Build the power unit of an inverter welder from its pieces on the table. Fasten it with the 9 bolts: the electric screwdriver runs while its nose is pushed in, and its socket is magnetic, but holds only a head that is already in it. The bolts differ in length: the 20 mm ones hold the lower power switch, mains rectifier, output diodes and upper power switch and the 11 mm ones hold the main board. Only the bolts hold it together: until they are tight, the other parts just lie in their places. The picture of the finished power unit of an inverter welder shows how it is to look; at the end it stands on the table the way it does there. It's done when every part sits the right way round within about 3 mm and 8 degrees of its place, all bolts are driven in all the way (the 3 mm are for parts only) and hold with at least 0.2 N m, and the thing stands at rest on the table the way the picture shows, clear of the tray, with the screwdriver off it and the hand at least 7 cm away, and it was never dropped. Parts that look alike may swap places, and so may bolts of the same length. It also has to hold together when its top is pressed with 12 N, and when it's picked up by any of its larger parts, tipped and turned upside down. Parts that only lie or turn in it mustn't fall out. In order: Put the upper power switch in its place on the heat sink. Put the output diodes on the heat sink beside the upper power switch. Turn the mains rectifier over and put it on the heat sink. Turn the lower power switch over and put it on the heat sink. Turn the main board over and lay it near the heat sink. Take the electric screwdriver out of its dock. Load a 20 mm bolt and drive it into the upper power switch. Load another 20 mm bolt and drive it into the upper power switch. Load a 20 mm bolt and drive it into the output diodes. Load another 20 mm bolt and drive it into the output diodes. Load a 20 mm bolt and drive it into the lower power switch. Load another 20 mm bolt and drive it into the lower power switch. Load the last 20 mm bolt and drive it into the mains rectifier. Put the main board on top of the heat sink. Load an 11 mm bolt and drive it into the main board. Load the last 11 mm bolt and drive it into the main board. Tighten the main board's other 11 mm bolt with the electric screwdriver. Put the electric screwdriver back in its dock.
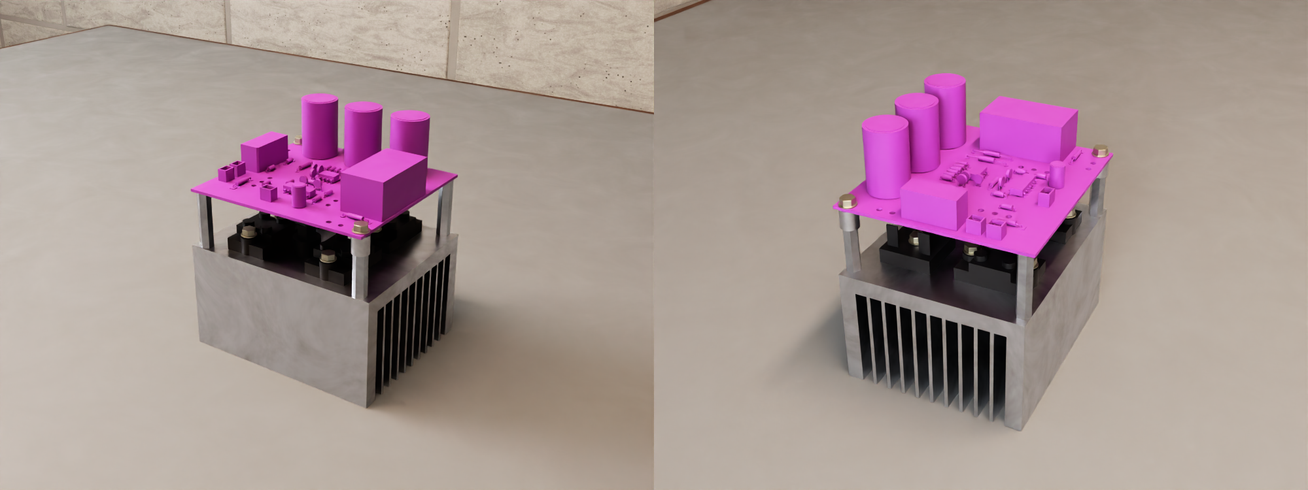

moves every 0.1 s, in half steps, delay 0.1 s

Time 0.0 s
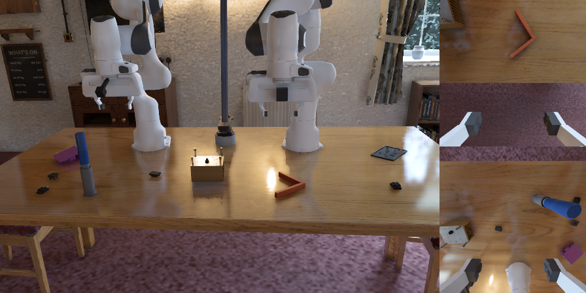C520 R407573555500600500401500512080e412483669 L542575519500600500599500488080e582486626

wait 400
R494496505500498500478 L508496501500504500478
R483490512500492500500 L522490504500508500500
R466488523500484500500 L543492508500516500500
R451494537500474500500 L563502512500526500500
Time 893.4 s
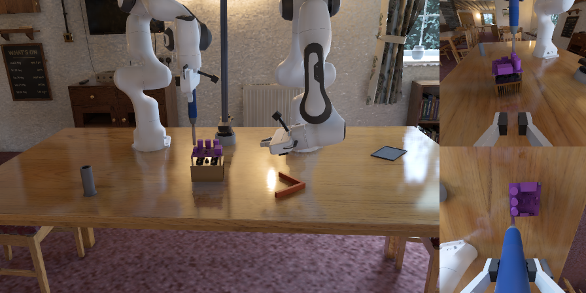C520 R470575587502600500488500401032e416485688 L533614567407522528529500596013e581495606

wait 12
R502504500
R502510502
R502510502
R500508502
R500510500
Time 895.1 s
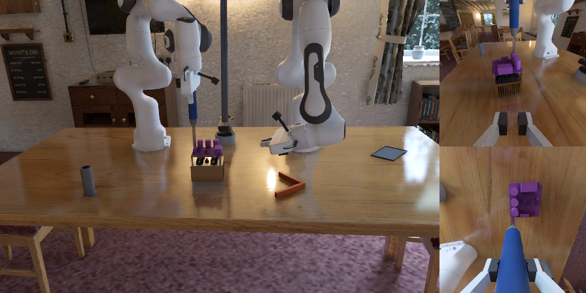C520 R471577588501600500488500401032e416485687 L533614567407522528529500596013e581495606

R498512500
R500512500
R500512502
R500512502
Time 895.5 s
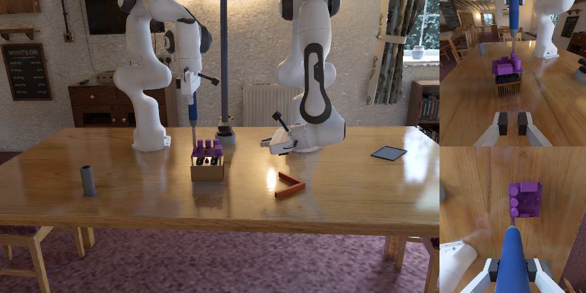C520 R470578588501600501488501401032e416485686 L533614567407522528529500596013e581495606

hold
hold
hold
hold
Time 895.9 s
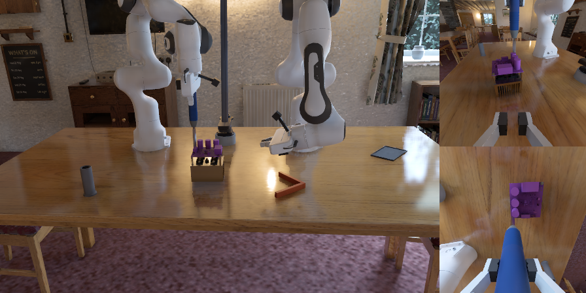C520 R470579588501600501488501401032e416485686 L533614567407522528529500596013e581495606

hold
hold
hold
hold
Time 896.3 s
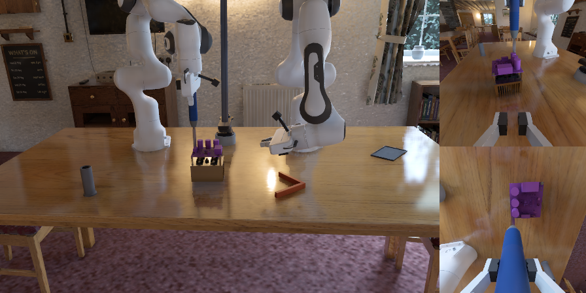C520 R470579588501600501488501401032e416485686 L533614567407522528529500596013e581495606

hold
hold
hold
hold
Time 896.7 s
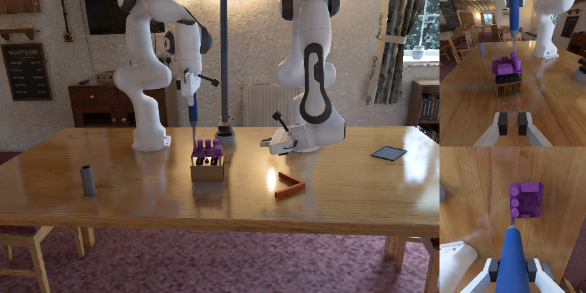C520 R470579588501600501488501401032e416485686 L533614567407522528529500596013e581495606

hold
R500502500
R500496500
R500488500
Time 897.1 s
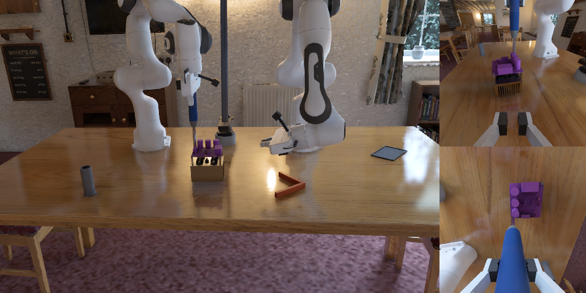C520 R470578588501600501488501401032e416485686 L533614567407522528529500596013e581495606

R498484500
R500480498
R500486498
R500494500
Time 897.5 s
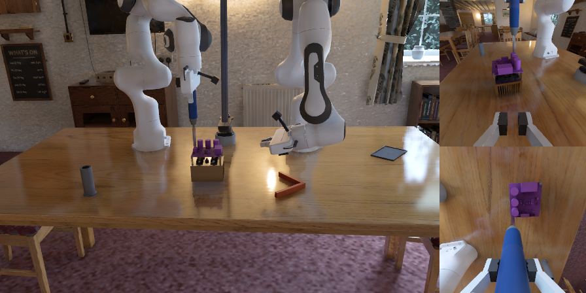C520 R470576588501600500488500401032e415485688 L533614567407522528529500596013e581495606

hold
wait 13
R500500500
R500506500
R500510500
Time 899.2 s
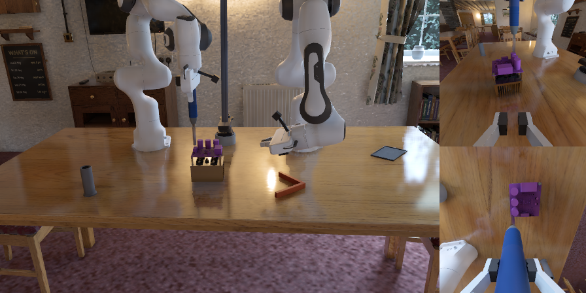C520 R470576588502600500488500401032e415485687 L533614567407522528529500596013e581495606

R498510500
R498506500
R500506500
R500510500
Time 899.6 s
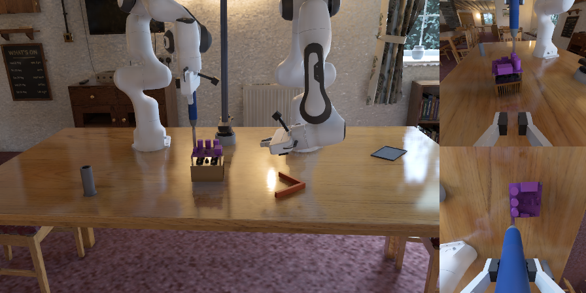C520 R470577588502600500488500401032e416485687 L533614567407522528529500596013e581495606

R500512500
R500512500
hold
hold
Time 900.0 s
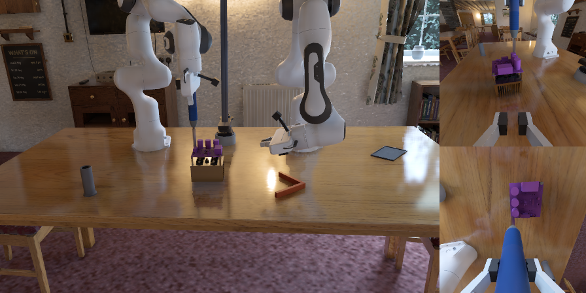C520 R470579588501600501488501401032e416485686 L533614567407522528529500596013e581495606

hold
hold
hold
hold
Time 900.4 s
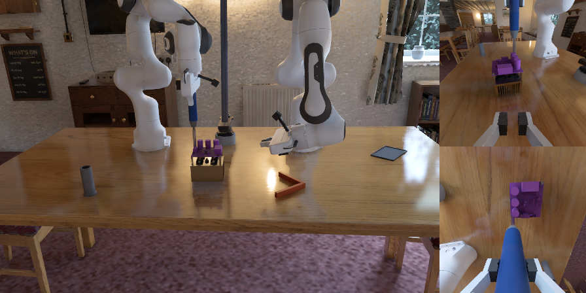C520 R470579588501600501488501401032e416485686 L533614567407522528529500596013e581495606

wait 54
R500502500
R500492500
R500480500
R500464500
R496444498
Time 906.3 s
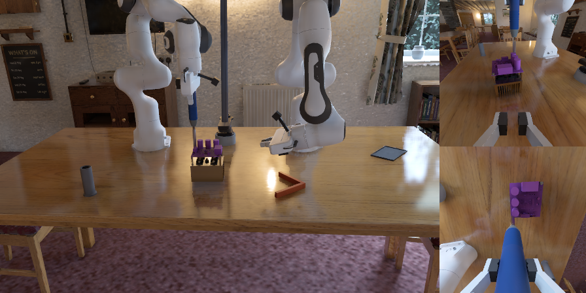C520 R470575588502600500488500401032e415485688 L533614567407522528529500596013e581495606

R479432490
R458434480
R429458469
R407484459
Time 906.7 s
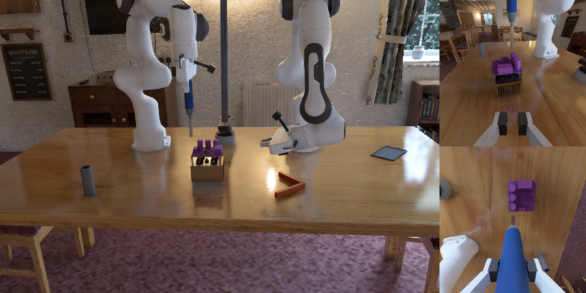C520 R464564585502600500488500401032e413487692 L533614567407522528529500596013e581495606

R399498456
R399498456
R397498456
R397500456e506494477
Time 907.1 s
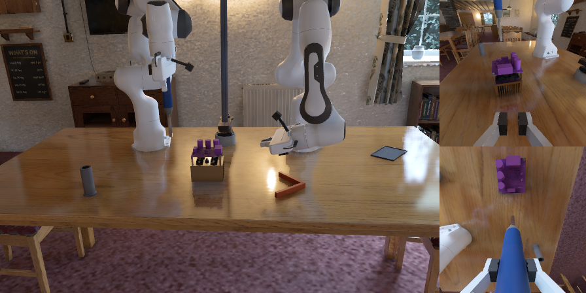C520 R443563576502600500488500401032e412486689 L533614567407522528529500596013e581495606

R397500456
R397500454
R397500454
R399500456
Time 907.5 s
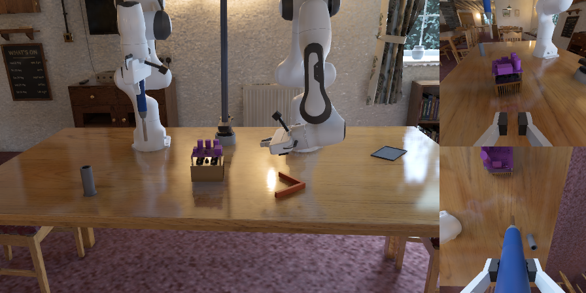C520 R421563566502600500488501401032e412484682 L533614567407522528529500596013e581495606

R397496456
R397496454
R399496454
R399498456
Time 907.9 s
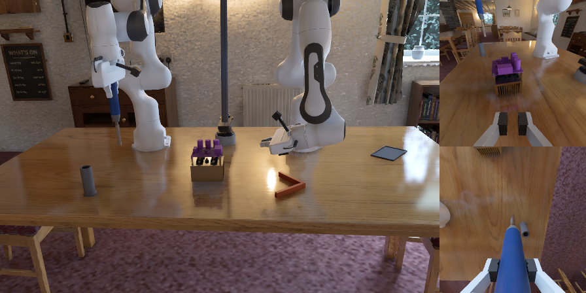C520 R400563557502600500488501401032e410483672 L533614567407522528529500596013e581495606

R403500457
R410504461
R433518471
R456530482
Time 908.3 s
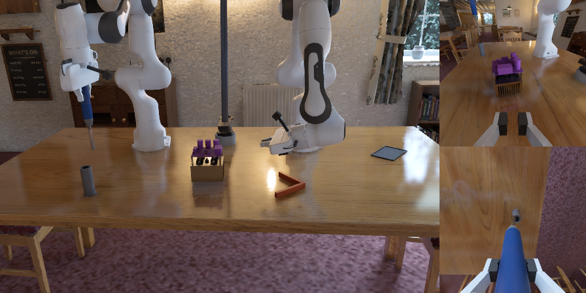C520 R380564548502600500488501401032e407484661 L533614567407522528529500596013e581495606

R481534492
R496524496
R504512500
hold
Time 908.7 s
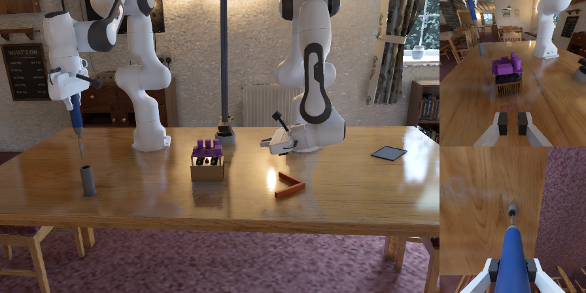C520 R376570547502600500488500401032e406484658 L533614567407522528529500596013e581495606

R502498500
hold
hold
hold
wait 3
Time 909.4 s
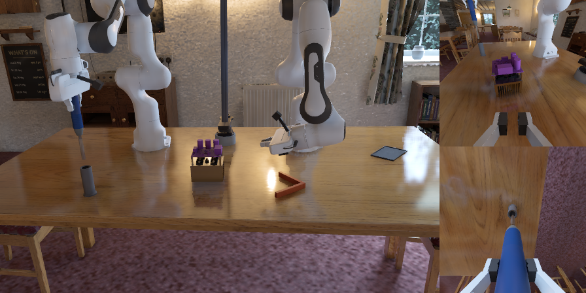C520 R376570547502600500488500401032e406484658 L533614567407522528529500596013e581495606

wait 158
R500500500
R500512500
R498528500
R498554500
R498572500
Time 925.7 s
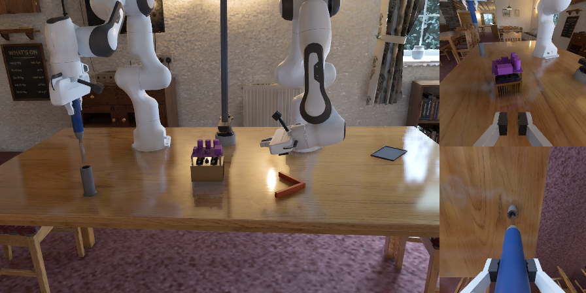C520 R376578547502600500488500401032e406484656 L533614567407522528529500596013e581495606

R500580502
R500574502
R500564500
R500554498
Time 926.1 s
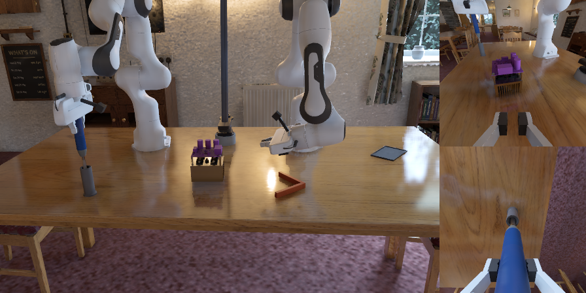C520 R376592547502600500488500401032e405486648 L533614567407522528529500596013e581495606

R500538500
R500524502
R500510500
R500508500
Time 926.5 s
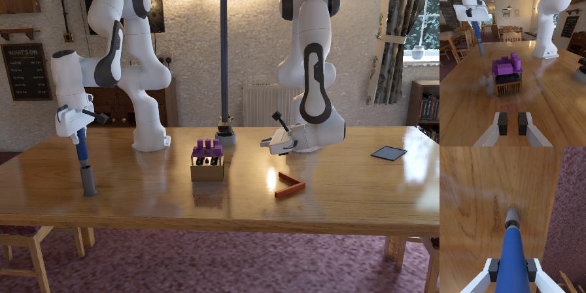C520 R376599547502600500488500401032e404487645 L533614567407522528529500596013e581495606

R500506500
R500504500
R500504500
R500504500
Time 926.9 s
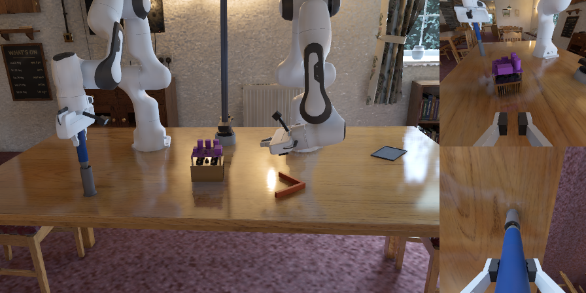C520 R376600547502600500488500401032e404487644 L533614567407522528529500596013e581495606

R500506500
R500504500
R500506500
R500506500
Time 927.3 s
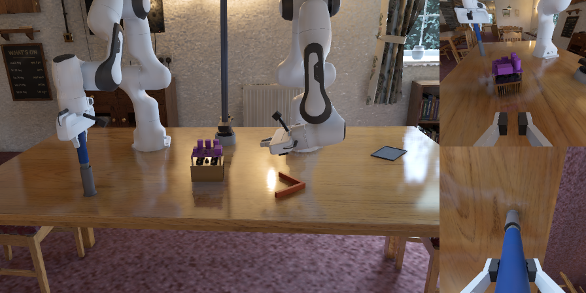C520 R376602547502600500488500401032e404488643 L533614567407522528529500596013e581495606

hold
R498500500
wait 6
R498500500500500502528
hold
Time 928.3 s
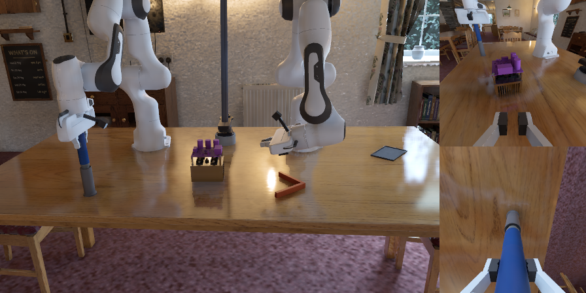C520 R376602547502600500488501401032e404488643 L533614567407522528529500596013e581495606

hold
hold
hold
hold
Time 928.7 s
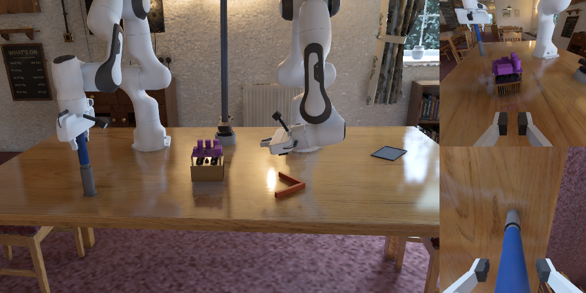C520 R376602547502600500488500401060e404488643 L533614567407522528529500596013e581495606

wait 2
R500494500
R500480500
R500460500
R500442498
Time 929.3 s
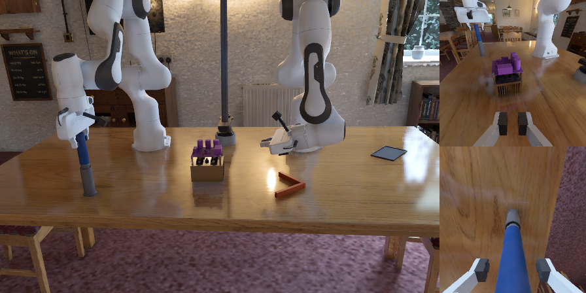C520 R376598547502600500488501401060e405487645 L533614567407522528529500596013e581495606

R498434498
R498440500
R500456500
R502470500
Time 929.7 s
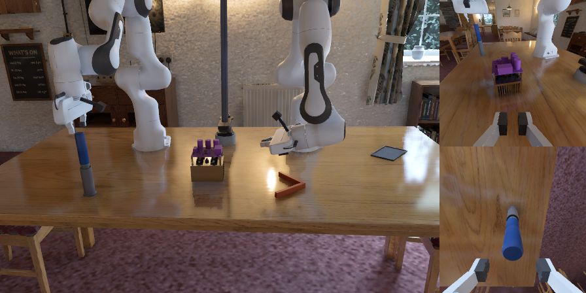C520 R376585547502600500488500401060e405485652 L533614567407522528529500596013e581495606

R502482500
R500492500
hold
hold
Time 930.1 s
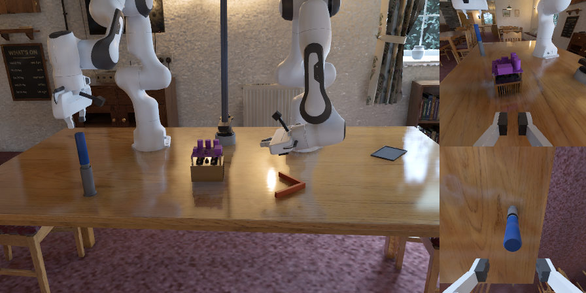C520 R376584547502600500488500401060e406485653 L533614567407522528529500596013e581495606

hold
hold
hold
hold
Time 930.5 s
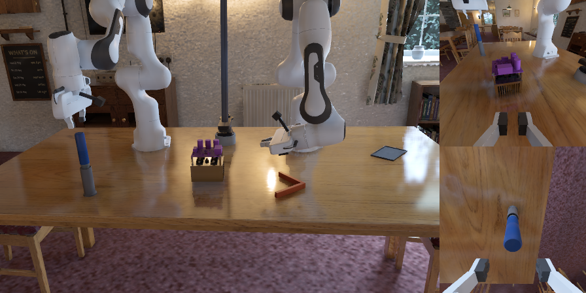C520 R376584547502600500488501401060e406485653 L533614567407522528529500596013e581495606

hold
hold
hold
hold
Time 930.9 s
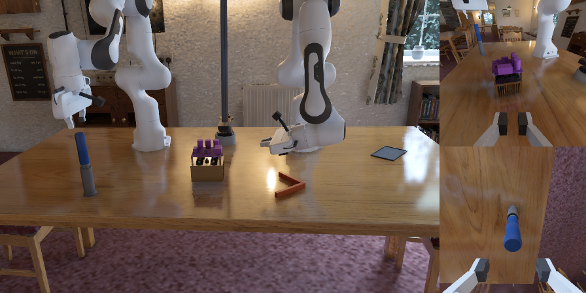C520 R376584547502600500488501401060e406485653 L533614567407522528529500596013e581495606

done
